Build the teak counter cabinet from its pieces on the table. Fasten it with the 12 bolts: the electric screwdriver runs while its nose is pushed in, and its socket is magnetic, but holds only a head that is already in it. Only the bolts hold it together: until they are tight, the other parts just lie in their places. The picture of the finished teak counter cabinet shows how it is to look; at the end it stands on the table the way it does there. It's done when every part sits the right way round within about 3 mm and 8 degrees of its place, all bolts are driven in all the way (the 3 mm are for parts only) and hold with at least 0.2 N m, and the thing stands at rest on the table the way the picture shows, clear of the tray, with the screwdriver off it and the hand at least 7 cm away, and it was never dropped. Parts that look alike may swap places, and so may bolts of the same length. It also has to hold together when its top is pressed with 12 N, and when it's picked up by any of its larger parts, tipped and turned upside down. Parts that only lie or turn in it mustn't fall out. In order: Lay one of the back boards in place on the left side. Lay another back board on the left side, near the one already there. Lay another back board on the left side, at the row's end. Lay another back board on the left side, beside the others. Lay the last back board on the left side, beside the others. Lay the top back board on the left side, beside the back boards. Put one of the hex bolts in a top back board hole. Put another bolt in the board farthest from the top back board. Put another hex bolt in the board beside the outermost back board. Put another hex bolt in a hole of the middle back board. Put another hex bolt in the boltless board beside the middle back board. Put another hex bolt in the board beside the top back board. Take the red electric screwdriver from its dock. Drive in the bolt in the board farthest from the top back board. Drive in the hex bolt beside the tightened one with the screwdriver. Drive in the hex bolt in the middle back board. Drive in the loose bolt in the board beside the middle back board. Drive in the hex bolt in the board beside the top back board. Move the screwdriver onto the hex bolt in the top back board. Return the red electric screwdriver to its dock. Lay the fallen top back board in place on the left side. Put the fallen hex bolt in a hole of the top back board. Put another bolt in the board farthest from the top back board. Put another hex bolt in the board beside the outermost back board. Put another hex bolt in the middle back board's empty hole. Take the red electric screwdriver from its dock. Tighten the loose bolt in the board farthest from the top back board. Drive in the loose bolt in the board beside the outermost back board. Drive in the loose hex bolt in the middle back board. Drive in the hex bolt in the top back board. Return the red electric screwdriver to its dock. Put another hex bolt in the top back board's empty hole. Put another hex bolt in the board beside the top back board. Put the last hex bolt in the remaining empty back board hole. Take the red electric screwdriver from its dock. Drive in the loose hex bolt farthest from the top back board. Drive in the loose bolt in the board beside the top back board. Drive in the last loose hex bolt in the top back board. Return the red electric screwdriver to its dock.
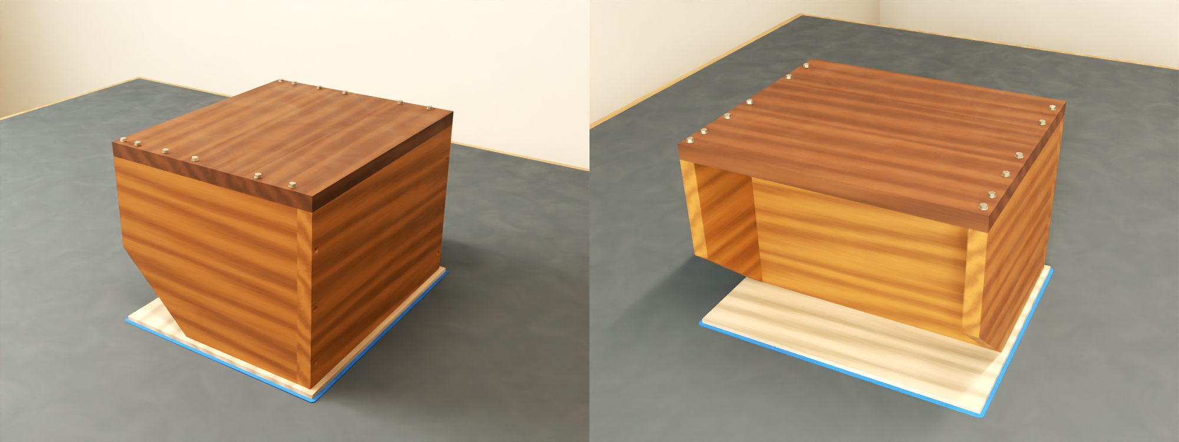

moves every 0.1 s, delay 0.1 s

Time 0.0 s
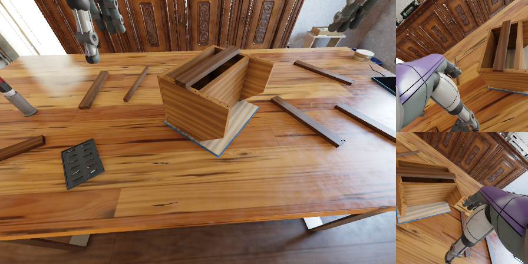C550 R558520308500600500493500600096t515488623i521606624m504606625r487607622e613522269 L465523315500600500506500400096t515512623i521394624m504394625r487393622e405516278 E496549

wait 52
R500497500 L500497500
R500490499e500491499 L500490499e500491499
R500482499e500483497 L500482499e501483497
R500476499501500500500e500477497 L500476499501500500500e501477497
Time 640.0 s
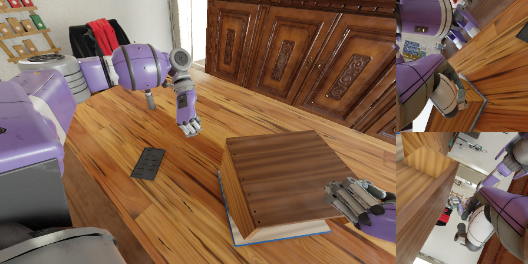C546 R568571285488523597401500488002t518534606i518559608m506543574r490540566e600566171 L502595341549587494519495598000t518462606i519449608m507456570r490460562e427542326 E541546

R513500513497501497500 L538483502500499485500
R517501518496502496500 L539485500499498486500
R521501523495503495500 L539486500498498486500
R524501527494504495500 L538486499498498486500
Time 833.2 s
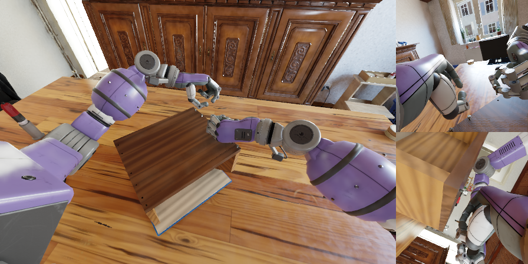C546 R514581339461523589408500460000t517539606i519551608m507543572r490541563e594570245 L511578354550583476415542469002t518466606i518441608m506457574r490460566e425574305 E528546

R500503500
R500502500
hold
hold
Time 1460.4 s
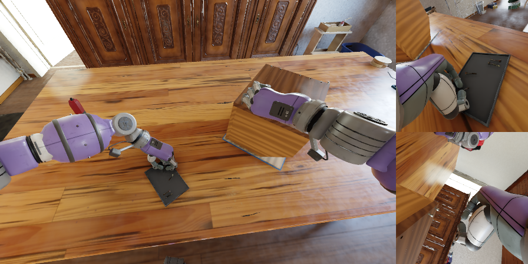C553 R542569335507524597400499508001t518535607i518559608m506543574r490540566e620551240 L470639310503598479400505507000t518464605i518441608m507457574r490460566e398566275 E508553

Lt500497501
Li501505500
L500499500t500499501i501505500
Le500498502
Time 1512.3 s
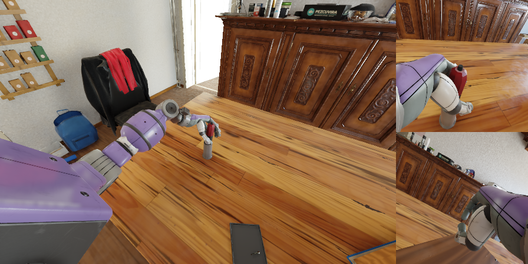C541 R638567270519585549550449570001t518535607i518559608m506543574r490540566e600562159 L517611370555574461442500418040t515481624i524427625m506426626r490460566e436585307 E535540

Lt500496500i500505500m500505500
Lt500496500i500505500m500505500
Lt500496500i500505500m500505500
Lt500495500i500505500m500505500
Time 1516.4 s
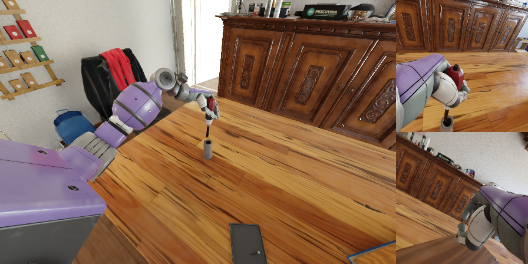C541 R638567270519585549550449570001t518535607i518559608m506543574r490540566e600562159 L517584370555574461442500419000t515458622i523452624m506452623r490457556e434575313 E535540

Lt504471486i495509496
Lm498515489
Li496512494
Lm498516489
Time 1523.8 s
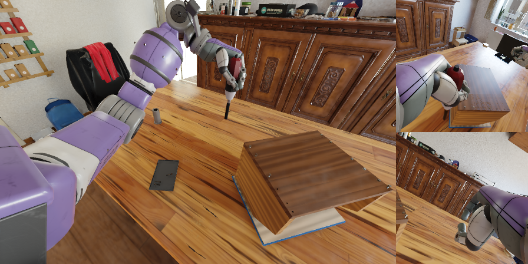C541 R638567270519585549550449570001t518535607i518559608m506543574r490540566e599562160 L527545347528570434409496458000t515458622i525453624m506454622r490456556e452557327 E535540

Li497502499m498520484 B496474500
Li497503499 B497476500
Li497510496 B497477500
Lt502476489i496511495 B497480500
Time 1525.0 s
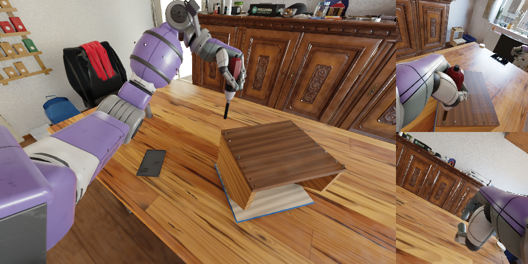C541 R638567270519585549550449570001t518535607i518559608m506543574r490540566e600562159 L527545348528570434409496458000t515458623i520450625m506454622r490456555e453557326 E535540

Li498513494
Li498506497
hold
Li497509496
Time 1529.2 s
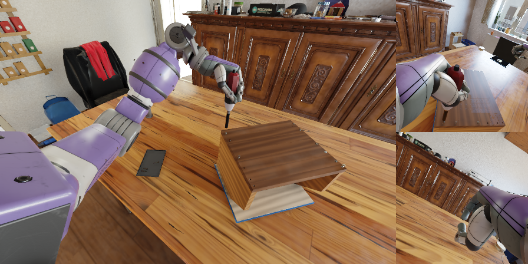C541 R638567270519585549550449570001t518535607i518559608m506543574r490540566e600562159 L527555346532569435409503458000t515458623i523451624m506454622r490456556e450565323 E535540

L500504500
hold
hold
L500499500501500500500
hold
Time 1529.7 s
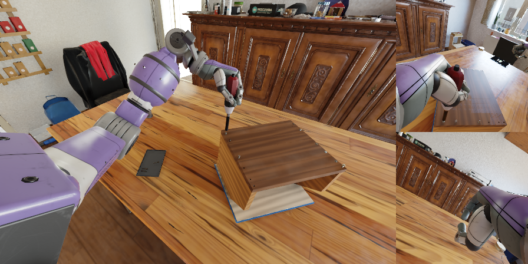C541 R638567270519585549550449570001t518535607i518559608m506543574r490540566e600562159 L527556346533569435409503458000t515458623i523451624m506454622r490456556e449566322 E535540

hold
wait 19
L500500499
L499502499
L499503500
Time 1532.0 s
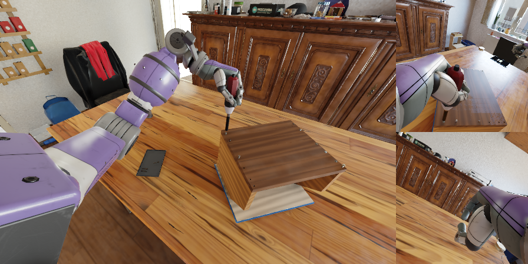C541 R638567270519585549550449570001t518535607i518559608m506543574r490540566e600562159 L527557346533569435409504458000t515458623i523451624m506454622r490456556e449567322 E535540

L499502500
Li497512495
hold
Li497513494
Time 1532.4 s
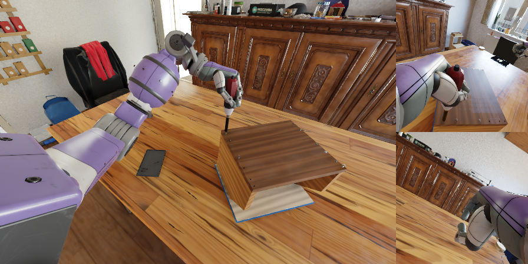C541 R638567270519585549550449570001t518535607i518559608m506543574r490540566e600562159 L527557346533569435409504458000t515458623i522450625m506454622r490456556e449567321 E535540

L500500500i498515492
Li498518491
Li499520490
Lt501475488i498516492
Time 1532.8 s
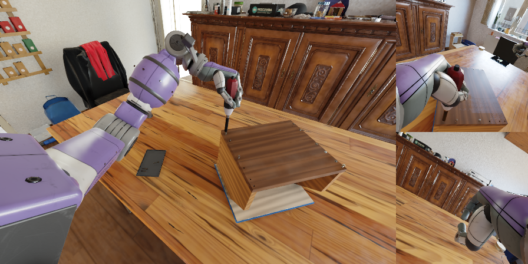C541 R638567270519585549550449570001t518535607i518559608m506543574r490540566e600562159 L527558346533569435409504458000t515459623i522451624m506455622r490456555e448567321 E535540

Lt500474488i498509496
Li498507497
Li498506497
hold
hold
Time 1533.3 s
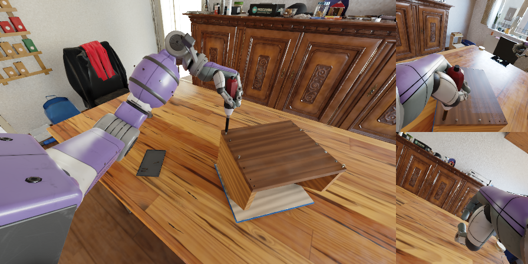C541 R638567270519585549550449570001t518535607i518559608m506543574r490540566e600562159 L527558346533569435409504458000t515458623i524452624m506455622r490456555e448567321 E535540

Lt500475488
Li497508497
hold
hold
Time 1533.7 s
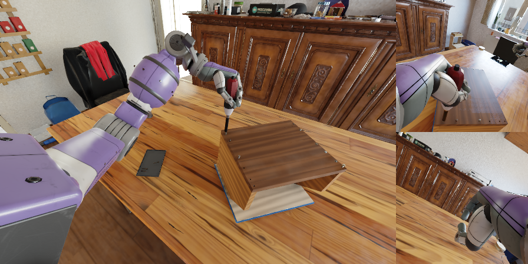C541 R638567270519585549550449570001t518535607i518559608m506543574r490540566e600562159 L527558346533569435409504458000t515458623i525451624m506455622r490456556e449567321 E535540

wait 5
Li496509496
hold
hold
Li497511495
hold
hold
Li497508496
Li497507497
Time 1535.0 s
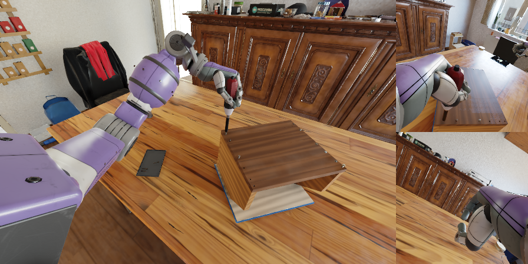C541 R638567270519585549550449570001t518535607i518559608m506543574r490540566e600562159 L527558346533569435409504458000t515458623i525452624m506455622r490456556e448567321 E535540

hold
L500501499t501475489
L501502499i496509496
L501503500
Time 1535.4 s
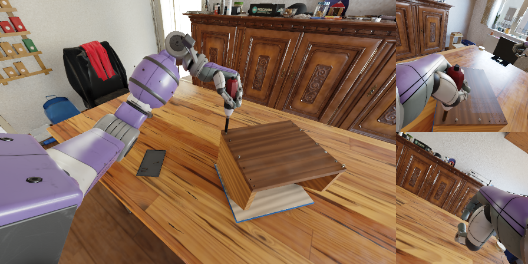C541 R638567270519585549550449570001t518535607i518559608m506543574r490540566e600562159 L527558346533569435409504458000t516458623i524451625m506455622r490456556e448568321 E535540

L500504500i496510495
L500505500i497512495
L500505500
L500506500t500475488i497510496
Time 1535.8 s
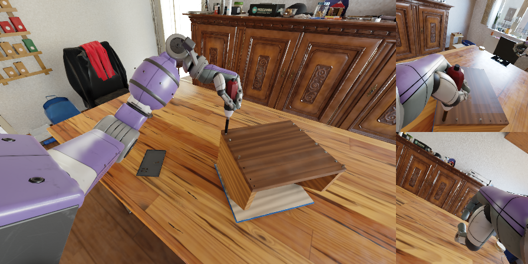C541 R638567270519585549550449570001t518535607i518559608m506543574r490540566e600562159 L527559346533569436409504458000t516458623i525452624m506455622r490456555e448568321 E535540

Li496505498
hold
Li496508496
L500504499i496511495
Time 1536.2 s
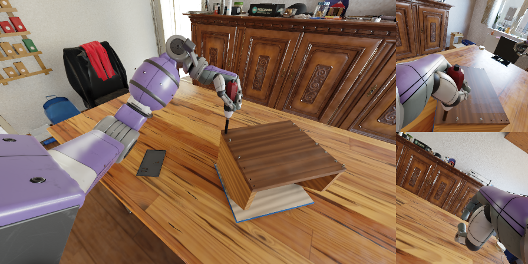C541 R638567270519585549550449570001t518535607i518559608m506543574r490540566e600562159 L527560346533569436409504458000t516458623i525451625m506455622r490456555e448569321 E535540

hold
Li496508496
Li496506497
Li496507497
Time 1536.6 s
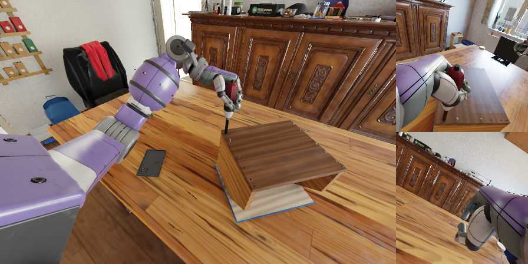C541 R638567270519585549550449570001t518535607i518559608m506543574r490540566e600562159 L527560346533569436409504458000t516458623i525452624m506455622r490456555e448569321 E535540

L500504500i496509496m498519484
Li496510495
Li496511495
Li497512494
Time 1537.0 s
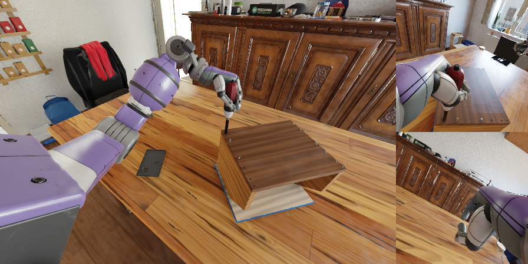C541 R638567270519585549550449570001t518535607i518559608m506543574r490540566e600562159 L527560346533569436409505458000t516458623i523451624m506455622r490456555e448569321 E535540

L500504500i497512495
Li496509496
Lt500475488i496504499
Li496505498
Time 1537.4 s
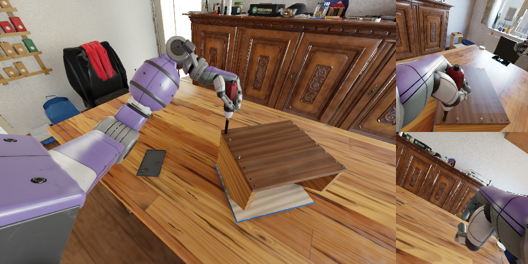C541 R638567270519585549550449570001t518535607i518559608m506543574r490540566e600562159 L527560346533569436409504458000t516458623i525452624m506455622r490456555e448569321 E535540

L500504500i496511495
Li495513494
hold
L500504499i497513493
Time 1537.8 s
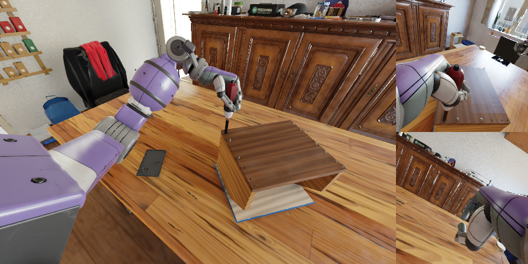C541 R638567270519585549550449570001t518535607i518559608m506543574r490540566e600562159 L527561346533569436409504458000t515458623i521450625m506455622r490456555e448569321 E535540

Li498519490
Li499521489
L499505500i499520490
Li498512495
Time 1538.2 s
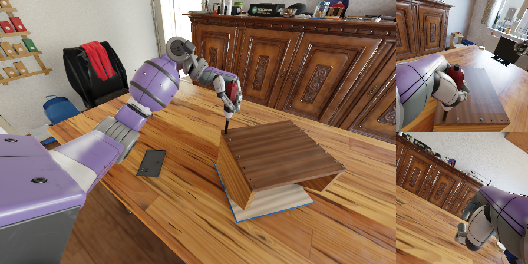C541 R638567270519585549550449570001t518535607i518559608m506543574r490540566e600562159 L527561346533569436409505458000t515459623i523452624m506455621r490456555e448569321 E535540

Li497509496
Li497507497
Li496505498
Li497512494
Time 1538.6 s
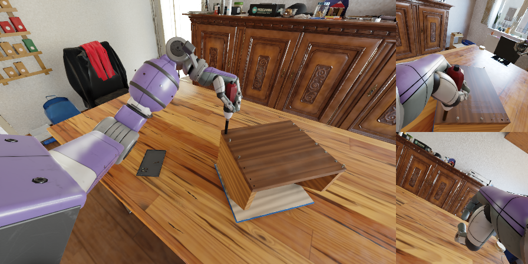C541 R638567270519585549550449570001t518535607i518559608m506543574r490540566e600562159 L527561346533569436409504458000t516458623i523451625m506455621r490456555e448569320 E535540

L500504500
Li496510495
Li497504499
L500504500i497505498
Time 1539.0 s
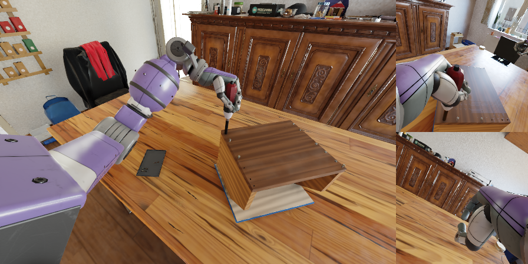C541 R638567270519585549550449570001t518535607i518559608m506543574r490540566e600562159 L527561346533569436409504458000t516458623i524452624m506455621r490456555e448569320 E535540

L500505500i496511495
hold
hold
Li497514493
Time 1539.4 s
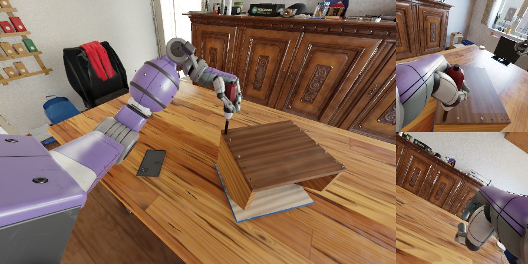C541 R638567270519585549550449570001t518535607i518559608m506543574r490540566e600562159 L527561346533569436409505458000t516458623i522451625m506455621r490456555e448569320 E535540

Li497515493
L500504499t499475488i497514493
Li497510495
Li497507497
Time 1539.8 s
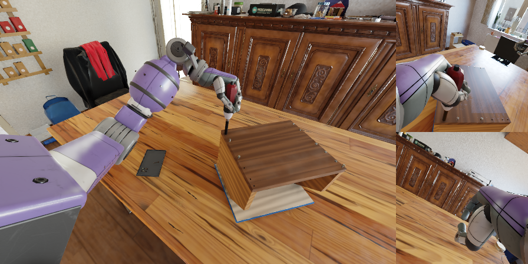C541 R638567270519585549550449570001t518535607i518559608m506543574r490540566e600562159 L527562346533569436409504458000t516458623i524453624m506456621r490456555e448569320 E535540

L500504500
hold
Li496509496
L500505500i496510495
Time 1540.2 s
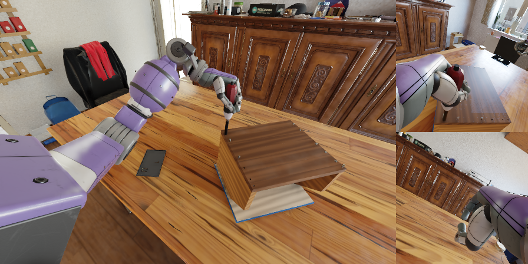C541 R638567270519585549550449570001t518535607i518559608m506543574r490540566e600562159 L527562346533569436409505458000t516458623i524451625m506455621r490456555e448569320 E535540

Li496511495
hold
L499504499
hold
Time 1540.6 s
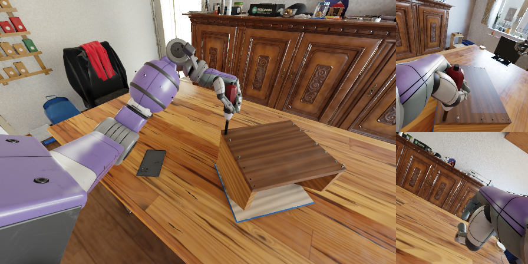C541 R638567270519585549550449570001t518535607i518559608m506543574r490540566e600562159 L527562346533569436409505458000t516458623i524451624m506456621r490456555e448570320 E535540

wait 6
Lm498518485
hold
L500503500
L500499500
L500496499
L501493497
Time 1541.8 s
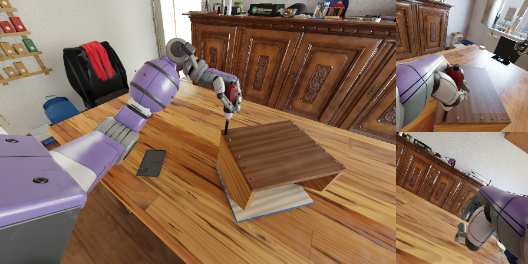C541 R638567270519585549550449570001t518535607i518559608m506543574r490540566e600562159 L527561346533569436409505458000t516458623i524451624m506456621r490456555e448569320 E535540

L502489494
L502487489
L503492485
L503496486
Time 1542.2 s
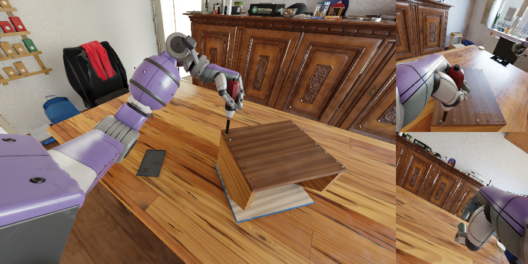C541 R638567270519585549550449570001t518535607i518559608m506543574r490540566e600562159 L528558343533569435409504458000t516458623i524451624m506456621r490456555e448569321 E535540

L503499488
L502500491
L501501494
Li496511495
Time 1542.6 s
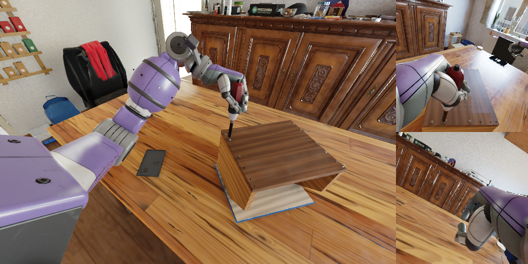C541 R638567270519585549550449570001t518535607i518559608m506543574r490540566e600562159 L529557338533569435409504458000t516458623i524451624m506456621r490456555e447570320 E535540

hold
Li496512494
Li497515493
Li497518491
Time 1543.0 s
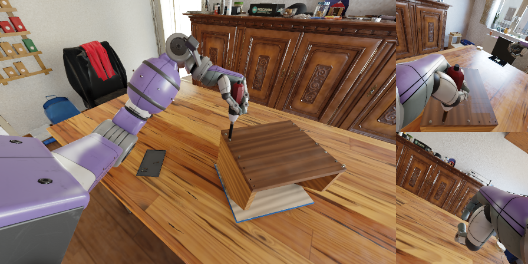C541 R638567270519585549550449570001t518535607i518559608m506543574r490540566e600562159 L529557337533569435409504458000t515458623i521450625m506456621r490456555e447571319 E535540

Li498521489
Li497516492
Li497510495
Lt499474487i497508496
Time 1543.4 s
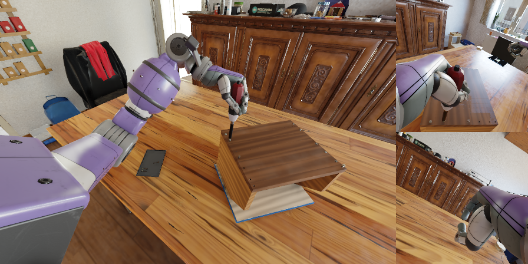C541 R638567270519585549550449570001t518535607i518559608m506543574r490540566e600562159 L529557337533569435409504458000t515459623i524453624m506456621r490456555e447571319 E535540

hold
Lt499474488
Lt499475488i496511495
hold
hold
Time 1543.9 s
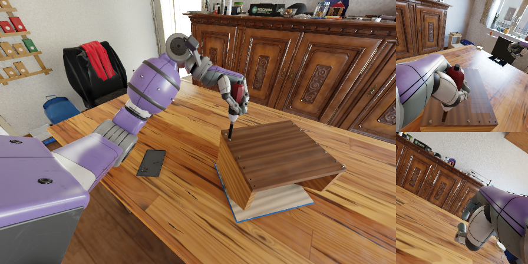C541 R638567270519585549550449570001t518535607i518559608m506543574r490540566e600562159 L529557337533569435409504458000t515458623i523451624m506456621r490456555e447571319 E535540

Li497514493
Li497515493
Li497516492
Li497517492
Li497515492
Lt498474488i497512494
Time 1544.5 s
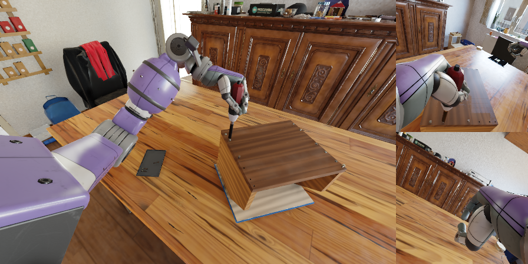C541 R638567270519585549550449570001t518535607i518559608m506543574r490540566e600562159 L529557337533569435409504458000t515459623i523452624m506456621r490456555e447571319 E535540

Li497510496
Li497508496
Li496507497
Li496508496
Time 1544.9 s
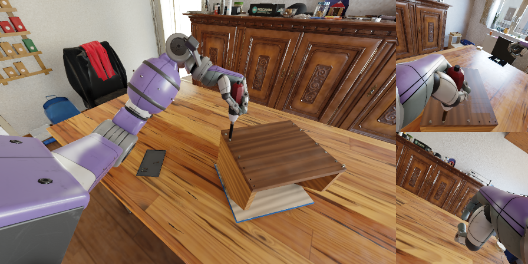C541 R638567270519585549550449570001t518535607i518559608m506543574r490540566e600562159 L529557337533569435409504458000t515458623i524452624m506456621r490456555e447571319 E535540

Li496510495
Li496512494
L501499500
L502500499i497516492
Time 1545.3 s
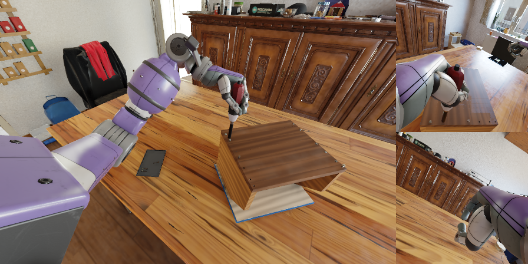C541 R638567270519585549550449570001t518535607i518559608m506543574r490540566e600562159 L529557337533569435409504458000t515459623i519450624m505456621r490456555e447571319 E535540

L502500498i499521489m498517486
Li498520490
L501499500i497512494
Lt499473487i497509496
